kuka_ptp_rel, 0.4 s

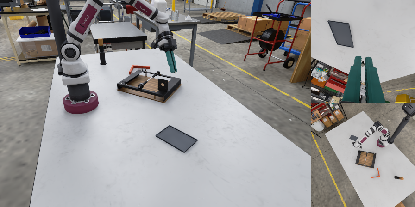R joints 4 29 95 -63 69 65, 432 -173 211, 4 -60 -80, 90 36 -23, 6. Camera 53 -998 575, 29 81 -52, 94 -33 1

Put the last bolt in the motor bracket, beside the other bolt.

PTP_REL {A1 -0.50, A2 -1.65, A3 -1.18, A4 7.43, A5 -0.64, A6 10.08}
GRIP(5.0)
